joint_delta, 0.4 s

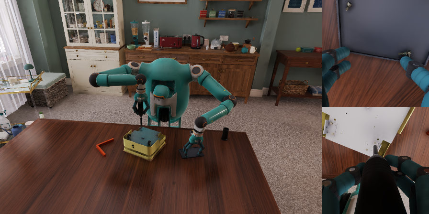R joints 83 58 -62 132 -84 95 -4, 308 -135 234, -1 -2 -100, 8 -100 2, 21, tips 0 -19 146, 12 21 146, -12 17 147. L joints 52 55 -56 97 71 -75 -21, 458 219 30, 5 -14 -99, -35 93 -15, 75, tips 0 47 145, 12 -46 147, -12 -46 146. Torso joints 486. Base. Camera 1551 108 922, -89 -8 -46, -9 100 1

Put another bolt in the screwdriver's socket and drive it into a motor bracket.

R501500501500501501501485t500531483i500472487m500479490 L494497498508495504508501t500500500i500500500m500500500 B500500500
